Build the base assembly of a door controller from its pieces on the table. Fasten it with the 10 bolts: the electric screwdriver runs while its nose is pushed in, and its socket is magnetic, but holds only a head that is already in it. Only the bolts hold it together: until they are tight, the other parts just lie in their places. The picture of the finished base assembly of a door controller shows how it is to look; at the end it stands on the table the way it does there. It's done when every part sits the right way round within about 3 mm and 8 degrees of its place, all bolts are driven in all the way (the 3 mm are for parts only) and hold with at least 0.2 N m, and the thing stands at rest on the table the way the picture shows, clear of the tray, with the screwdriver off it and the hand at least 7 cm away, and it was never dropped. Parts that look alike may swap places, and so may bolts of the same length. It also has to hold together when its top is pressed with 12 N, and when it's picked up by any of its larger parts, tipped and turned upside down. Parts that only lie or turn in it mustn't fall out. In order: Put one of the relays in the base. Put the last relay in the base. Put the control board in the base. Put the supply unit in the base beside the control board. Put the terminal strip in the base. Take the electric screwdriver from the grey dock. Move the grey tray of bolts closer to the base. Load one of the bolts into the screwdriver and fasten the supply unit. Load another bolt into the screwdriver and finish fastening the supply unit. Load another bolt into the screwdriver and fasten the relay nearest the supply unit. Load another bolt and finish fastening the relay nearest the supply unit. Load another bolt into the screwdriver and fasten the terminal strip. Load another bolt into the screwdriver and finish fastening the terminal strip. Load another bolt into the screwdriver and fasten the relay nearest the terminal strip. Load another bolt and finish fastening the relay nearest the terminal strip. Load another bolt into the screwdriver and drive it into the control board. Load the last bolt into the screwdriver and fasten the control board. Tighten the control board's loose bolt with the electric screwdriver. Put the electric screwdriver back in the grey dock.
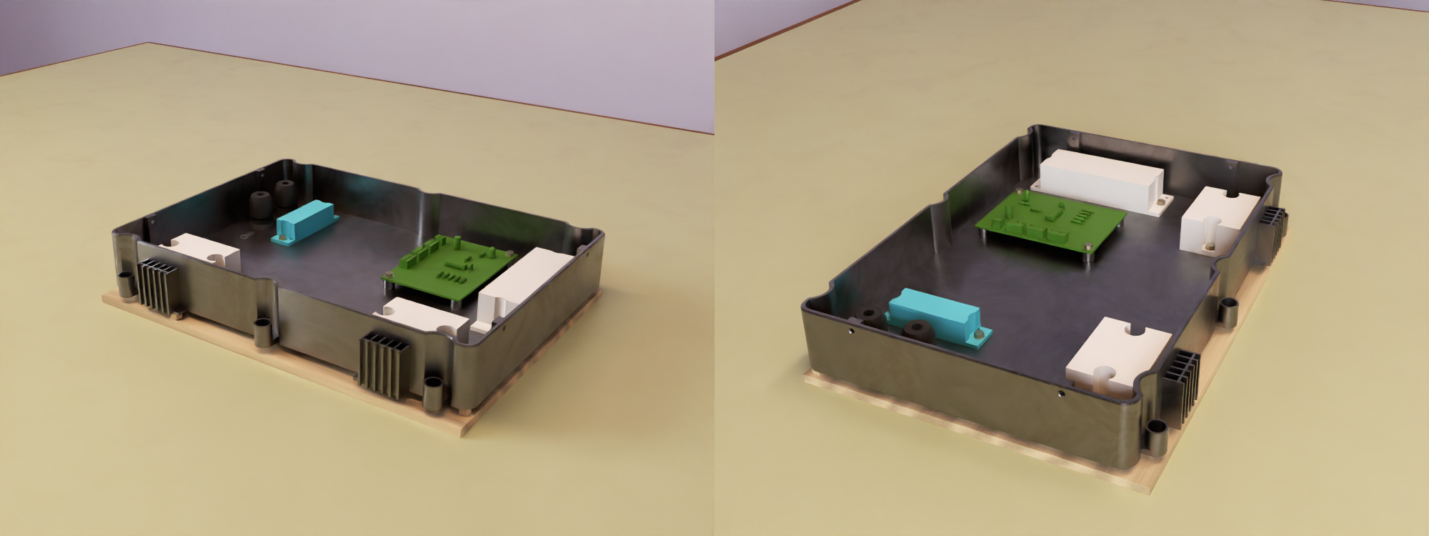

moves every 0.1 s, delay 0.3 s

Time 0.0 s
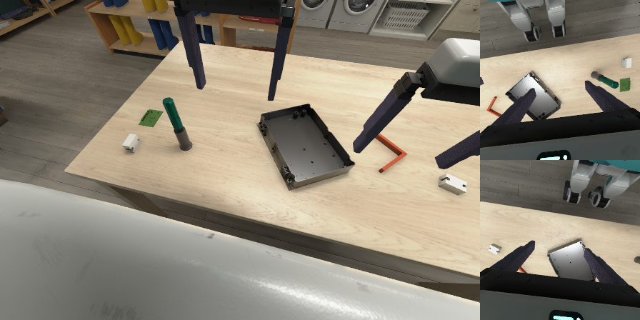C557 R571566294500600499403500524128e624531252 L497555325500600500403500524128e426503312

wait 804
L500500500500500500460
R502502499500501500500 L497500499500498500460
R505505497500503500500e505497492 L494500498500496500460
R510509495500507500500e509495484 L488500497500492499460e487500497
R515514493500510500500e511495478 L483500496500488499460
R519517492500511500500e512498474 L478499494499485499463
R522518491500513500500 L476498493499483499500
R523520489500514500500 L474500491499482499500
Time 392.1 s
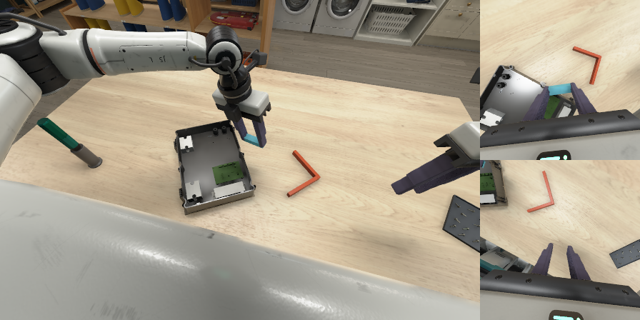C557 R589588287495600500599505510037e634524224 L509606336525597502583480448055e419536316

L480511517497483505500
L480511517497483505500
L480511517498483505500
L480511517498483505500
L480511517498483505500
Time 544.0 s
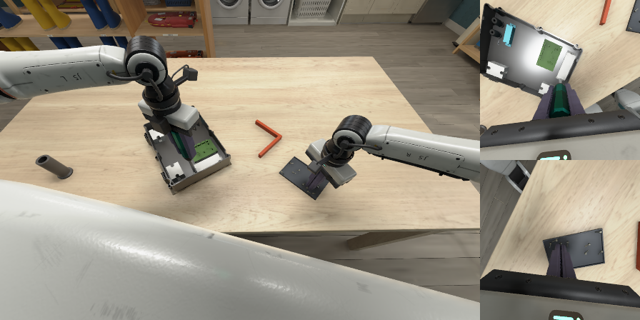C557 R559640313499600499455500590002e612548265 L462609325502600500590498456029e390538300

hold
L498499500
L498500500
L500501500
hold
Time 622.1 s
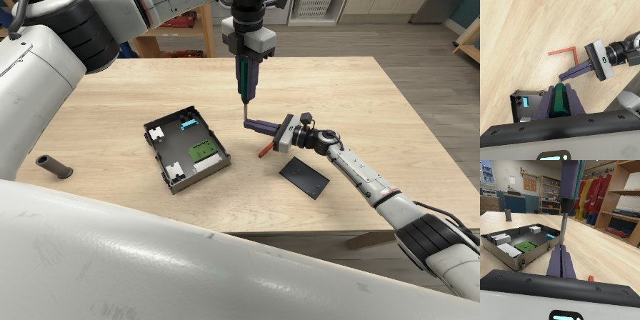C557 R505614362414518548548500588002e585586260 L506586362502600500566498425029e443528319

hold
hold
hold
hold
hold
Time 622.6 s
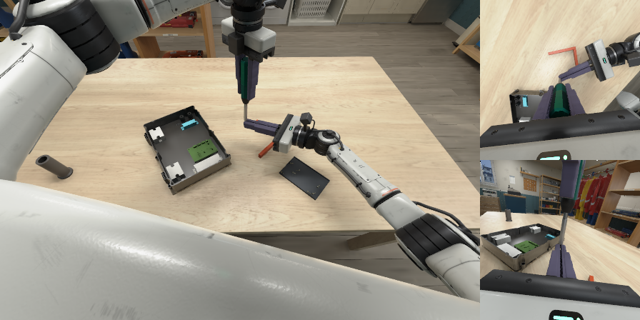C557 R505614362414518547548500588002e585586260 L506586362502600500568499427029e443528319

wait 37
R500500500500500500515
R500500500500500500509
hold
hold
hold
L500499500
hold
hold
hold
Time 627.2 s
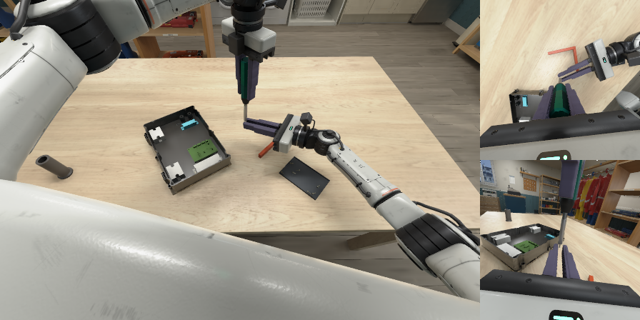C557 R505614362414518548548500588011e585586260 L506586362502600499568498427029e444528319

R501500499
R504499498 L499497499
R508499495499500498500 L497494497
R512500492498500496500 L493493494
R515502489497500493500 L484495488
R516506487496500490500 L475498481
R516509486494499487500 L467503475
R516510485492499485500 L462507471e453503492
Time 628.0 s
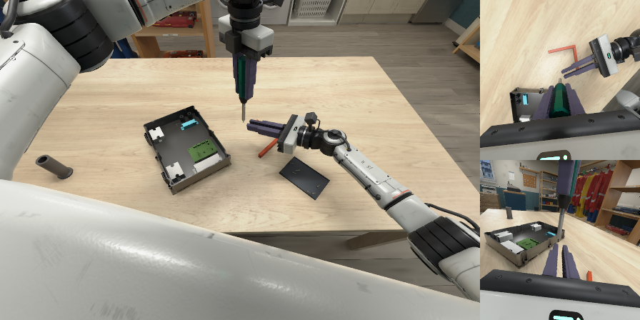C557 R510615359415525547548499587011e592583258 L502584359502600500568499427029e438527319

R515510486492499483500 L460508469
R515510485492499483500 L460508468
R516511485492499484500 L459509469
R517511485491499484500 L459508469
R517510485491499483500 L459508468
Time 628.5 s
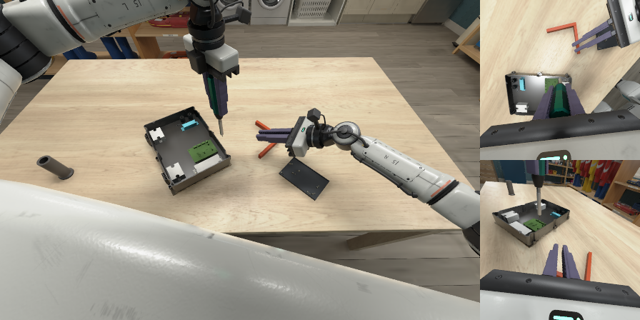C557 R518621351426554541547497588011e606568261 L482589344502600501568499427029e412530314

R517510485492499483500 L460509468
R517510484491499483500 L462511469
R517509483491499483500 L465511471
R517508484492498483500 L471511477
R518508485491498484500e492481513 L478510483
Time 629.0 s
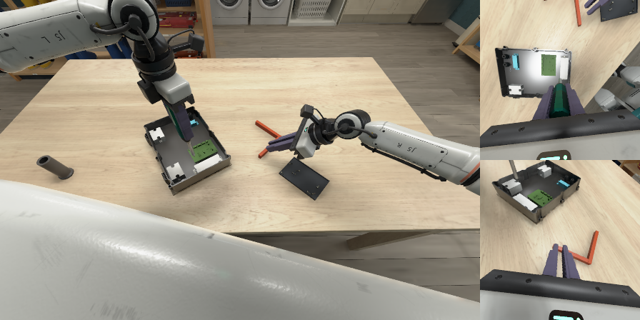C557 R528627343447580529545497589011e608554266 L460594327502600500568499427029e388533299

R518508485491499484500 L487507490499500501500
R518508485491499483500 L494505495
R517508484491499484500
R517507485491499484500
R516507486492499486500
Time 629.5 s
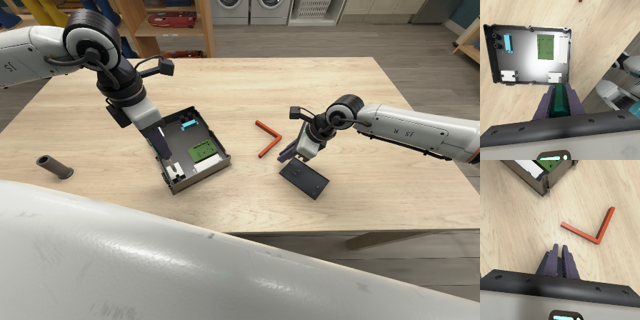C557 R537631334474596514542498591011e604545272 L449599319501600499568499427029e379534289

R513505488494499488500
R509503491496499492500
R505502495497499495500
R503501498
hold
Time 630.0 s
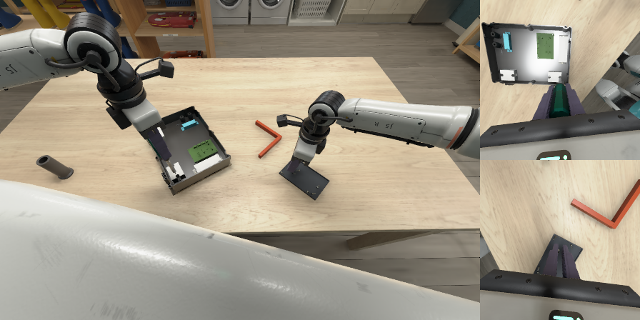C557 R545635327497600501540500592011e598542277 L449599319501600499568499427029e379534289

hold
hold
hold
hold
hold
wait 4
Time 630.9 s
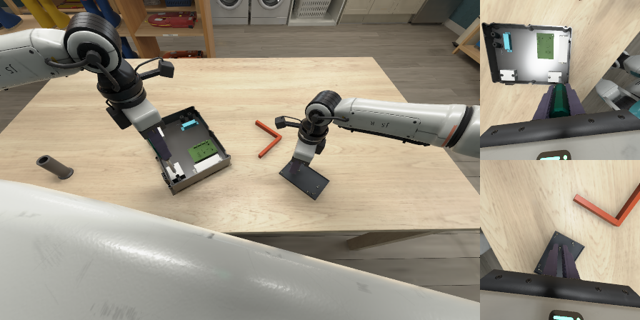C557 R546635327499600500539500592011e597542278 L449599319501600499568499427029e379534289

hold
hold
hold
hold
hold
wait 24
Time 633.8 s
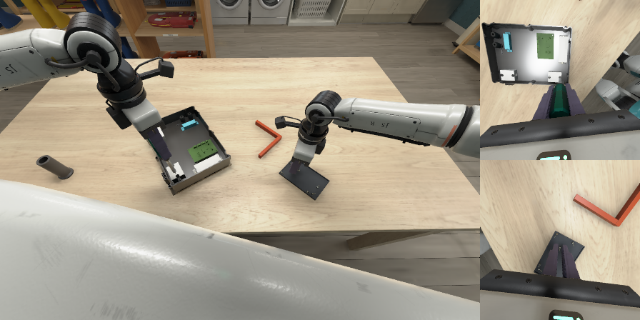C557 R546635327499600500539500592011e597542278 L449599319501600499568499427029e379534289

hold
hold
hold
hold
hold
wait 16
